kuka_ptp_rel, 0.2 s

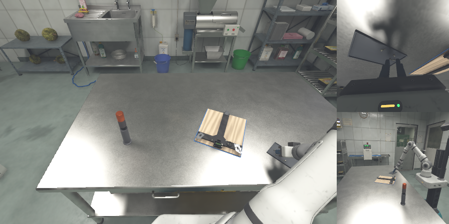R joints 55 41 114 86 27 50, 458 -401 36, 56 -3 -83, 9 100 3, 17. Torso joints 455. Base. Head 0 43. Camera 6 151 731, 73 1 -69, 1 -100 0

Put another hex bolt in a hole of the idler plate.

PTP_REL {A1 1.66, A2 0.98, A3 2.32, A4 11.46, A5 5.48, A6 -14.47}
